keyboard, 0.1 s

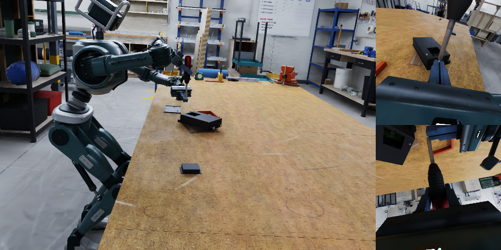R 22 257 1750, 77 62 15, -18 0 98, 33. L 12 408 1760, 26 25 -93, -96 0 -27, 2. Base. Camera 511, 2 30 95, 100 -6 0

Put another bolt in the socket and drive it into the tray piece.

R> x33 L> x2
